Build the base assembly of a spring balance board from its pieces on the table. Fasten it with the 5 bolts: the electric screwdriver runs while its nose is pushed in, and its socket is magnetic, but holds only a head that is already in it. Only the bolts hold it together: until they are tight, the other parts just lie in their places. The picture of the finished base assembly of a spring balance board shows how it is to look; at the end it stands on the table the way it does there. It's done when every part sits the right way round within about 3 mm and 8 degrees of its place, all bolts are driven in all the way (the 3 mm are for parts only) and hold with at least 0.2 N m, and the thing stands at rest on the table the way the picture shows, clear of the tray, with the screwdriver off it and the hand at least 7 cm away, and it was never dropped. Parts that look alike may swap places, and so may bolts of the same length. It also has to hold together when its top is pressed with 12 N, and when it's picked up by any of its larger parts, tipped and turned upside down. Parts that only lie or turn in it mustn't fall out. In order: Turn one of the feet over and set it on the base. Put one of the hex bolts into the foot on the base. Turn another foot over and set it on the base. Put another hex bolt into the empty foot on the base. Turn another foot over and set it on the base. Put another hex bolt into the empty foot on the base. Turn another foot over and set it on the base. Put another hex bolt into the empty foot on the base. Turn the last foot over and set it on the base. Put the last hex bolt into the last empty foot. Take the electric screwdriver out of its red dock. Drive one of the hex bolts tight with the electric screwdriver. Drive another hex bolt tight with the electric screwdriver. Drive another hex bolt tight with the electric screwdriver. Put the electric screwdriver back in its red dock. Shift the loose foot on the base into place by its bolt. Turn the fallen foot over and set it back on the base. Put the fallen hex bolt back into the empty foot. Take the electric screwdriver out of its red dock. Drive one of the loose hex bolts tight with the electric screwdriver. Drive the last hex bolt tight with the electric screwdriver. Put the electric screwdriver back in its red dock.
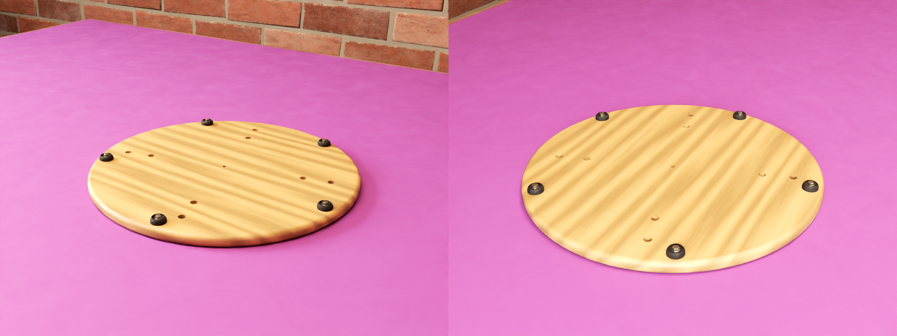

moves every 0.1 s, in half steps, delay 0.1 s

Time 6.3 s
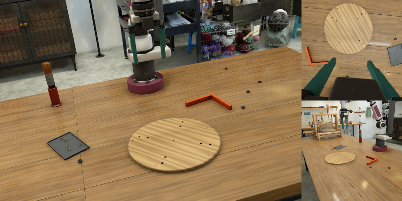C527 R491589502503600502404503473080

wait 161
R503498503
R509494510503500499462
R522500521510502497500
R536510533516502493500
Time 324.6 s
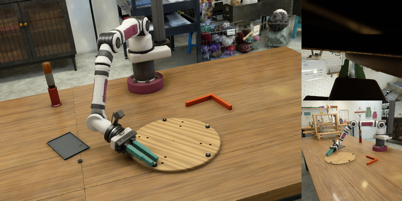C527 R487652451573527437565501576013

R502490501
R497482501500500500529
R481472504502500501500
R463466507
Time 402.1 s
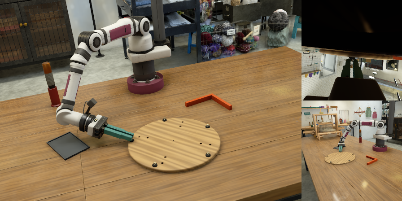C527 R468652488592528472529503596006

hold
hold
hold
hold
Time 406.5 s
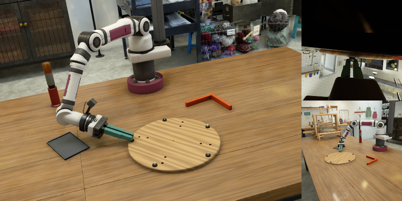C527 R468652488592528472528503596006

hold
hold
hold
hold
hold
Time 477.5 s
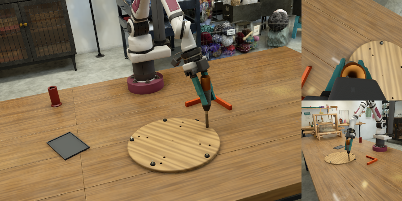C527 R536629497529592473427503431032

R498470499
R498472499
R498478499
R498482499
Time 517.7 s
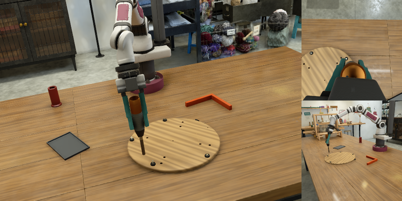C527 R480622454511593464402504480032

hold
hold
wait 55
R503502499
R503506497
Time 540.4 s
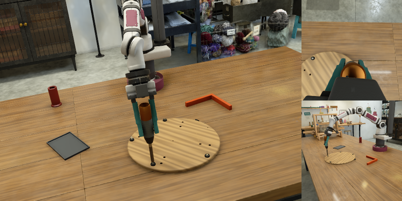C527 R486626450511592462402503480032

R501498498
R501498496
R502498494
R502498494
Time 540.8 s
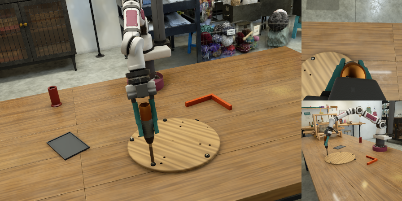C527 R487626450511592462402503480032

hold
R501498496
hold
hold
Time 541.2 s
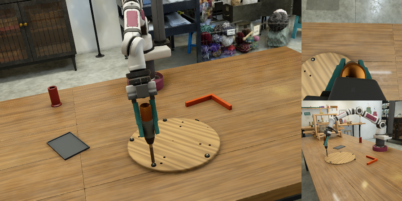C527 R487626449511592462402503480032

hold
hold
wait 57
R502504501
R502510501
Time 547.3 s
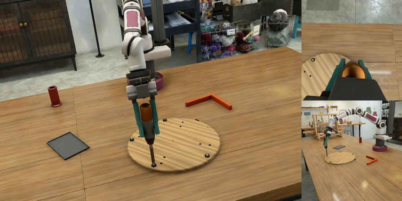C527 R487626449511592462402503480032

R502512501
R502512501
R502512501
R500510500500500500500
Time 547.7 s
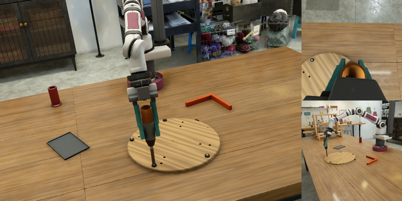C527 R487628449510592462402503480032

hold
hold
hold
hold
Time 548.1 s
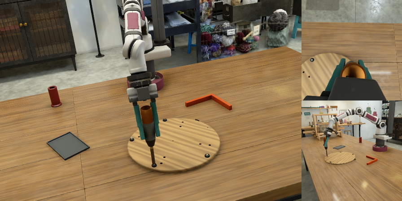C527 R487628449511592462402503480032

R499510502
hold
hold
hold
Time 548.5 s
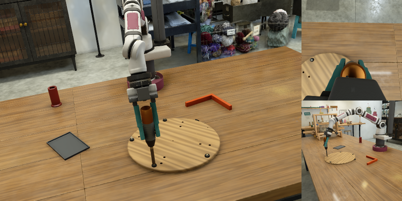C527 R487628449511592462402503480032

hold
R500510500
hold
hold
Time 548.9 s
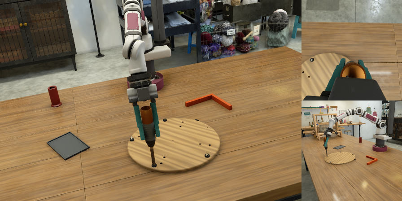C527 R487628449511592462402503480032

hold
R500510500
hold
hold
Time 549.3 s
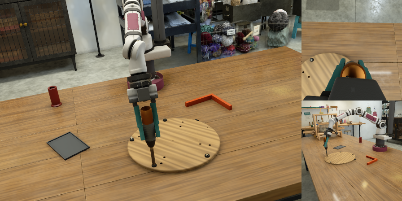C527 R487628449511592462402503480032

hold
hold
hold
hold
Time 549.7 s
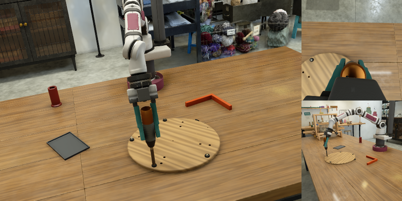C527 R487628449511592462402503480032

hold
hold
R500510500
hold
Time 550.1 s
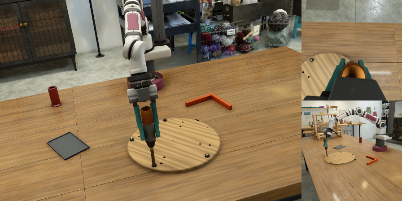C527 R487628449511592462402503480032

R500510500502500501500
hold
hold
hold
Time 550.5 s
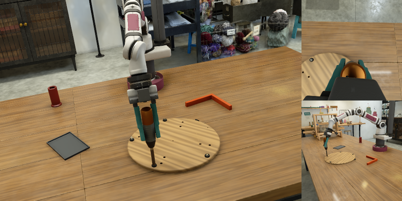C527 R487629449511592462402503480032

R499510502
hold
hold
R500510500
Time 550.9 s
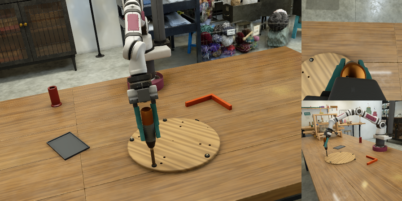C527 R487629449511592462402503480032

R500512500
hold
R499510502
hold
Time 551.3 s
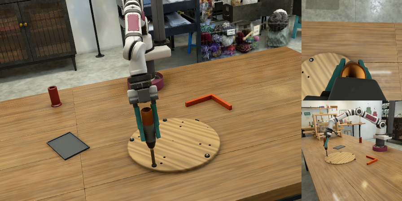C527 R487629449511592462402503479032

R499512502
hold
hold
hold
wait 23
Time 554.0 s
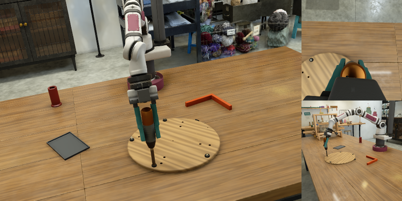C527 R487629449511592462402503480032

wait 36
R500508500
R500502500
R496500500501500496500
R490502498502500488500
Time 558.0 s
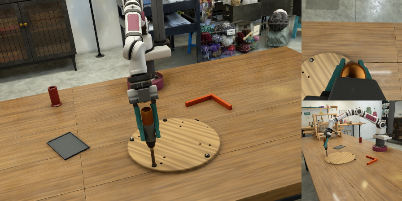C527 R487629449510592463402503480032

R484504498503500482500
R480506497504502478500
R478508496505502476500
R476508495506500474500
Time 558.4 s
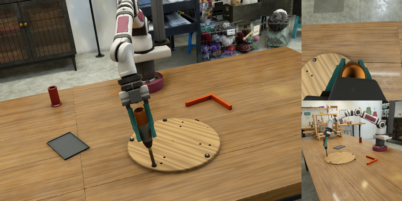C527 R484628448522591465403516480032

R476508495504500474500
R478508496503502475500
R482506495503502482500
R487504495501502485500
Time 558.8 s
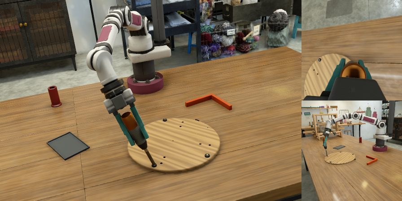C527 R479629447539586468408535481032

R491500496501500492500
R496494499
R497486503
R496482509501500503500
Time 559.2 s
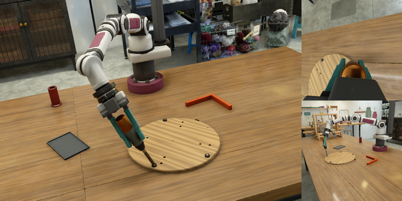C527 R477629447545584469411541481032

R494484521503500508500
R493484534504500512500
R494488554504500517500
R494492573505500521500
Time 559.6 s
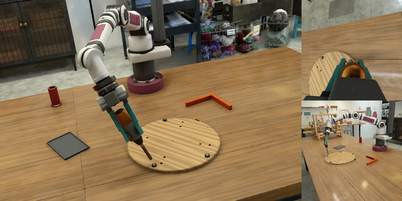C527 R476626451541586469409537482032

R492488587502500522500
R491480597498500523500
R489478596495498524500
R489480590495498524500
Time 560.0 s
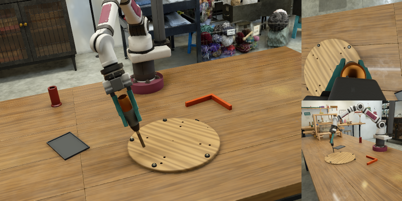C527 R474624468526591468404522483032

R491486578495498519500
R495494564496496516500
R496502544498496512500
R497508525499498508500
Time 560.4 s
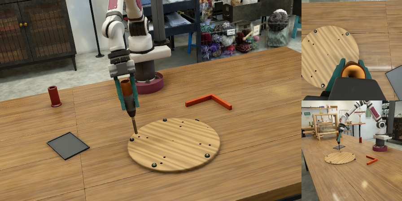C527 R472621485513592463402506481032

R499508513
R500504504
hold
hold
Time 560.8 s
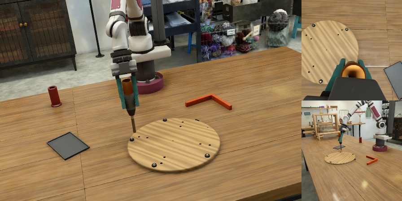C527 R472623488510592463402502480032

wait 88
R500500500
R500504500
R500508500
R500508500
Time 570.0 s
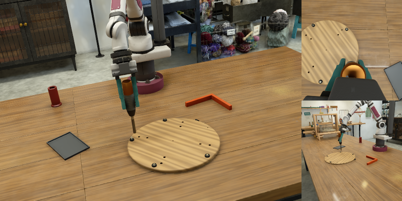C527 R472623488510592463402502480032

R498508499
R499510502
R499510502
R500508500
